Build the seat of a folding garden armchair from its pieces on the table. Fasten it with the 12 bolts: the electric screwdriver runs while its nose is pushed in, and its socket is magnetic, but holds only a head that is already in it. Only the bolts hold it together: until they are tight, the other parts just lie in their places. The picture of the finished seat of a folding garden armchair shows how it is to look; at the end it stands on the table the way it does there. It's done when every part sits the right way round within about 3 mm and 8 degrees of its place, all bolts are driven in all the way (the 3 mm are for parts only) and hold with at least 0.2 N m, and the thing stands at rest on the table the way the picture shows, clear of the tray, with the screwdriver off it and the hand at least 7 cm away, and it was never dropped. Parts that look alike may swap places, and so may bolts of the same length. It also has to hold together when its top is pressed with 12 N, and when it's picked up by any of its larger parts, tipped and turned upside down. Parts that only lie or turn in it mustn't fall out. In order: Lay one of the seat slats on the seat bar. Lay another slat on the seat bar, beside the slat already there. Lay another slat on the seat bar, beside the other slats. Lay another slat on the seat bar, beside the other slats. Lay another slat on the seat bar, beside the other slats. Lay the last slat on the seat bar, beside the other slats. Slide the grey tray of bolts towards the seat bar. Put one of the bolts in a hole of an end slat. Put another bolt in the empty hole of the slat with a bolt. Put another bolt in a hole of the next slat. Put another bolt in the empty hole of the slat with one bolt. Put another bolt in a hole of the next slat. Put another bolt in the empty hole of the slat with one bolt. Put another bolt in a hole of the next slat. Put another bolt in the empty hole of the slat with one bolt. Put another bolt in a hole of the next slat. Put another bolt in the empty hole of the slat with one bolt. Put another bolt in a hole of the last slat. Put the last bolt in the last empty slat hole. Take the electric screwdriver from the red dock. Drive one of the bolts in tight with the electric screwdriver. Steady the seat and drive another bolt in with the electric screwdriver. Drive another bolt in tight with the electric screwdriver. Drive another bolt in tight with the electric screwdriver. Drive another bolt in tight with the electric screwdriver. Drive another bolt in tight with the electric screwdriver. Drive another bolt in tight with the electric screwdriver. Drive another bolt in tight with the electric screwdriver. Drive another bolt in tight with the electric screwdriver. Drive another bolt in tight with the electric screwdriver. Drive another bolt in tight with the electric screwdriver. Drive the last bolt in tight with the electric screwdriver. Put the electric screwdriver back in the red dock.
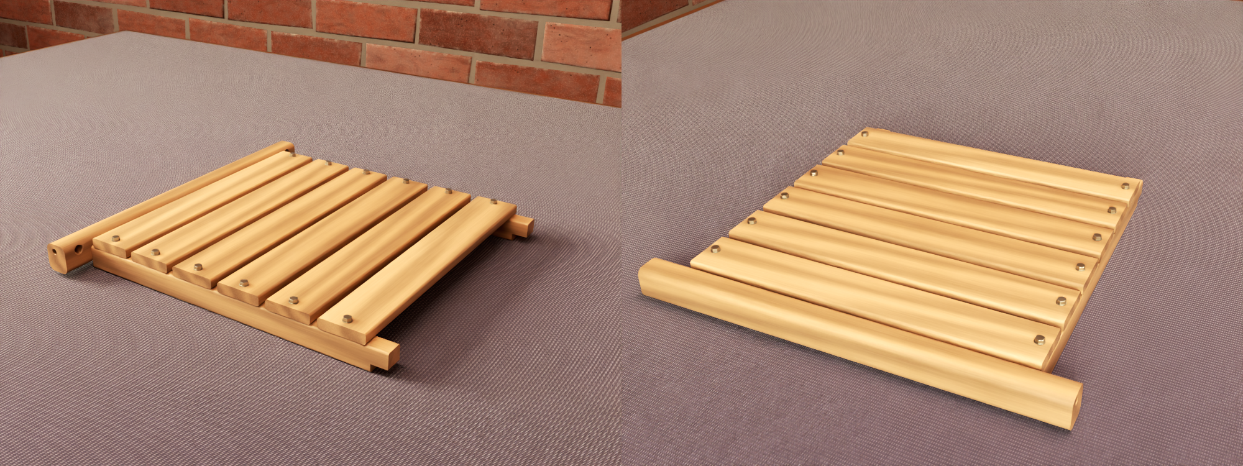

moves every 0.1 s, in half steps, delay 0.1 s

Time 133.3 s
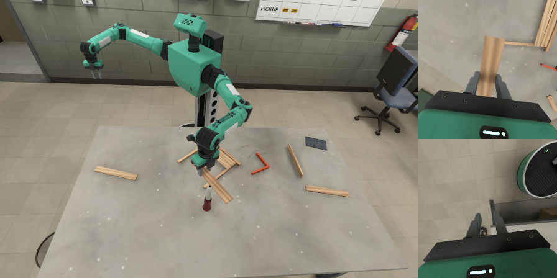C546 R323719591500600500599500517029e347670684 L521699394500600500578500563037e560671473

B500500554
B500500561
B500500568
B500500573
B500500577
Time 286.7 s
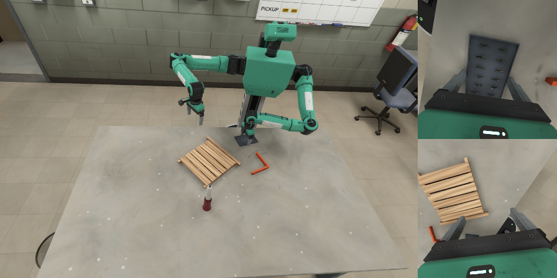C546 R496719504500600501437500577106e464673591 L588779521500600500533500406106e680727511

hold
L502500501
hold
L502496501
L502490501
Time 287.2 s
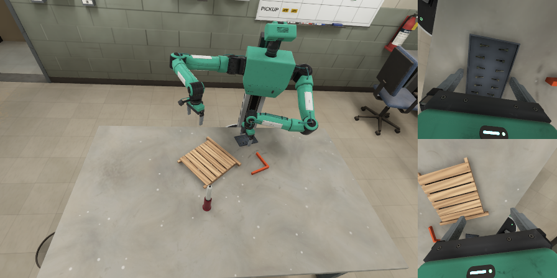C546 R496719504500600501437500577106e464673590 L588779521500600500533500406110e680727511

L502480501
L501472503
L501460503
L501452503
L502450501
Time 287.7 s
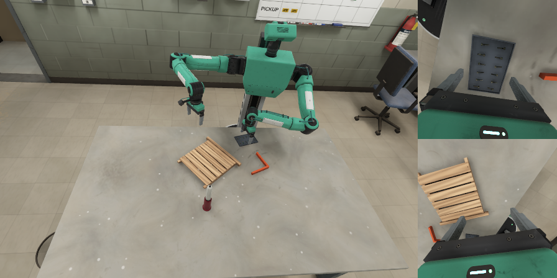C546 R496719504500600501437500577106e464673590 L587770521500600500533500406110e679724510

L502450501
L502458501
L504470502
L504484500
hold
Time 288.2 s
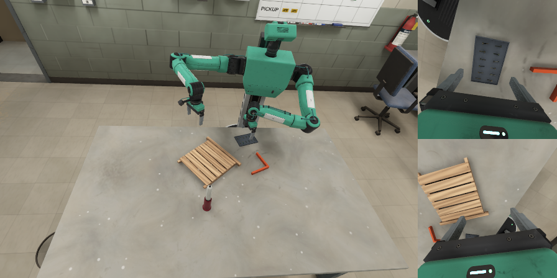C546 R496719504500600500437500577106e464673591 L588761521500600499533499406110e679719508

L502498501
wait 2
B500500499
B499501493
B499502482
B498503469
